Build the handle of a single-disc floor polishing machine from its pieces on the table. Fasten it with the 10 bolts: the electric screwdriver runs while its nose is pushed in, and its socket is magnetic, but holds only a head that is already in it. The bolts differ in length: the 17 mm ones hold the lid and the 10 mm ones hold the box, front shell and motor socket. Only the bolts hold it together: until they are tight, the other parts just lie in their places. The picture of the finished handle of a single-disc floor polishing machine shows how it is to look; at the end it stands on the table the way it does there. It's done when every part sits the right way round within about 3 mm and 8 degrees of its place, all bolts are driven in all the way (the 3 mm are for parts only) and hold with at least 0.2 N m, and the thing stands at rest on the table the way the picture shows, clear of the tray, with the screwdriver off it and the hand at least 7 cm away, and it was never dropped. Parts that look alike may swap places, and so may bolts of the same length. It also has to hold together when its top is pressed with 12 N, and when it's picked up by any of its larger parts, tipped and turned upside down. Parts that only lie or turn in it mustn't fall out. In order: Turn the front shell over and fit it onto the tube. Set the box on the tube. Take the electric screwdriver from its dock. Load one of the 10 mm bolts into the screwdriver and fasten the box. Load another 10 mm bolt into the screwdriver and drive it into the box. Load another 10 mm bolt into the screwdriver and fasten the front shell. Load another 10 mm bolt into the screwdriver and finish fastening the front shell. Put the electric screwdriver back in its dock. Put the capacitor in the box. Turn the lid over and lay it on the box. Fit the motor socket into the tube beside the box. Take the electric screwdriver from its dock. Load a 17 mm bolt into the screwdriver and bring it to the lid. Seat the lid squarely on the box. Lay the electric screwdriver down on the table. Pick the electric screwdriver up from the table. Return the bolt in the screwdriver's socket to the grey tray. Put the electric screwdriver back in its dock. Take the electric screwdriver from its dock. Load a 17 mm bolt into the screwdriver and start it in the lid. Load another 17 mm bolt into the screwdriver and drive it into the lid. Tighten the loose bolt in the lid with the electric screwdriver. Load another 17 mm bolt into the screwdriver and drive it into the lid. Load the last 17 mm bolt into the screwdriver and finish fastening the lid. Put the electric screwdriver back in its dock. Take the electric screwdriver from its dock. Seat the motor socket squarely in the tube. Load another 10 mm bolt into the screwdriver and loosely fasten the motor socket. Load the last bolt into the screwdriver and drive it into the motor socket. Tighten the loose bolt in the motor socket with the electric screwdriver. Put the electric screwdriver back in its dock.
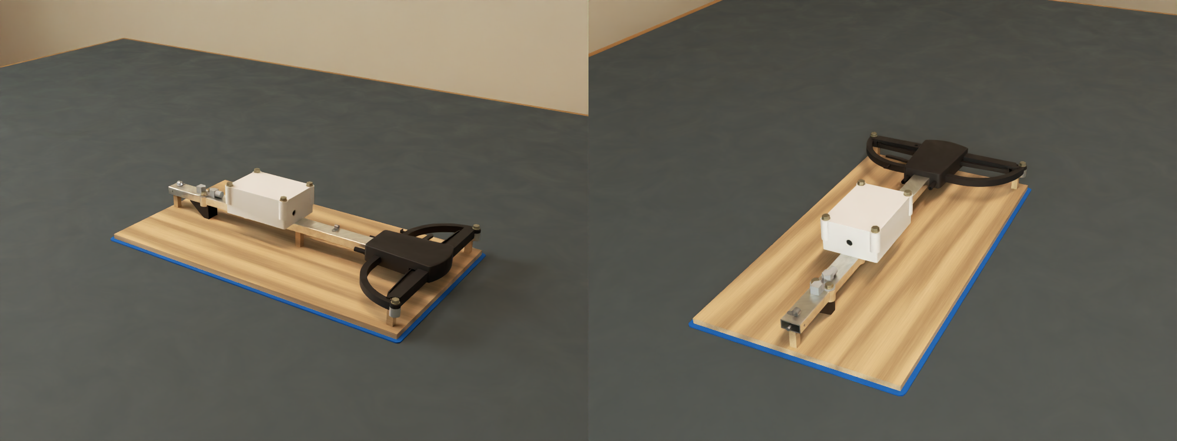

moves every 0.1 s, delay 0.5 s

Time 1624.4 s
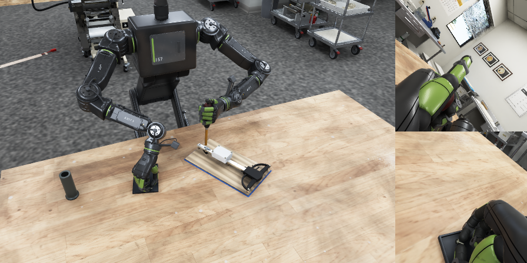C538 R456730451513597482442492419000t518539605i519556606m507543573r490541565l478539558e396664509 L495668497403487480478511597000t568406579i522460577m505467569r489468567l471454576e574679595

Rt500502499i500496499m500500497r500500497l500500498
R500499501500500500500t500503499m500500497r500501497l500501498
Rm500500497l500501498
R500499501i501496499m500500497r500501498l500501498
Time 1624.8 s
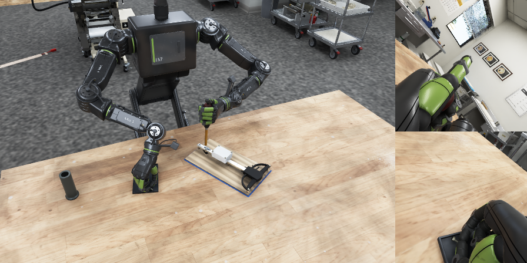C538 R456730451513597481442492419000t518541604i519554606m507543569r490540561l479540556e396664509 L495668497403487480478511597000t568406579i522460577m505467569r489468567l471454576e574679595

Rt500504499m500501498r500501498
Rl500501499
Rt500502500i500498500r499501500
R499501501t500502499m500500501l500500501
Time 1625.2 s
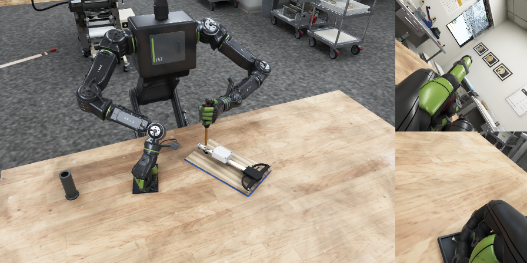C538 R456730451512597481442492419000t518542605i519553606m507543565r490541558l479541553e396664509 L495668497403487480478511597000t568406579i522460577m505467569r489468567l471454576e574679595

R499502501m500500502r500500502
R499503501t500503499i500497499
Rt500504498i500496498
Ri501496498m500500499r500501499
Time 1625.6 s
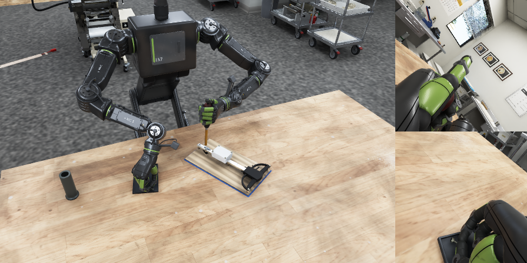C538 R456730451513597481442492419000t518542605i519553607m507544563r490542556l478542551e396664509 L495668497403487480478511597000t568406579i522460577m505467569r489468567l471454576e574679595

Rt501505498l501500499
R500502501m500501498r500501498
R500500501
R500498501
